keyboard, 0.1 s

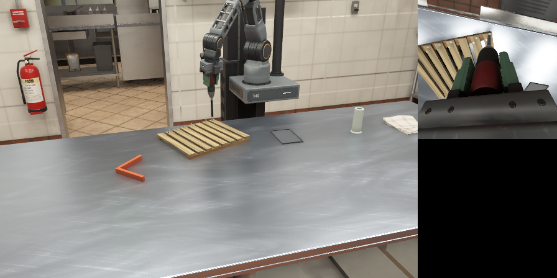R -2 428 1667, -7 99 14, 82 -2 58, 36. Base. Camera 638, -1 40 92, 100 2 0

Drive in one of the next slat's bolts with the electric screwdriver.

> d1 x10
